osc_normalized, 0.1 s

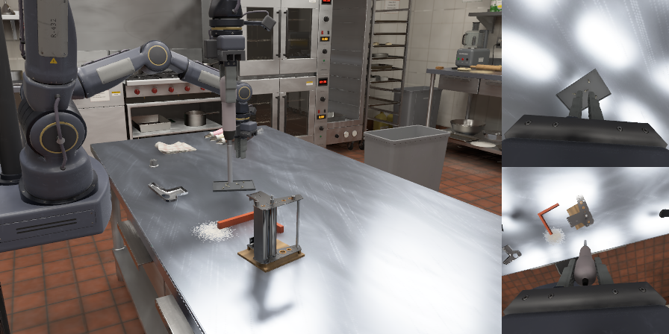R 401 -301 400, 0 -1 -100, -18 -98 1, 35. L 673 219 108, 0 0 -100, 50 -87 0, 10. Base. Camera 33 -1149 529, 43 86 -30, 89 -45 0

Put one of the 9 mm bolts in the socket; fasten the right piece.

[0.000, 0.000, 0.000, 0.000, 0.000, 0.000, 1.00, -0.008, -0.014, -0.018, 0.000, 0.000, -0.105, 0.63, 0.000, 0.000, 0.000]
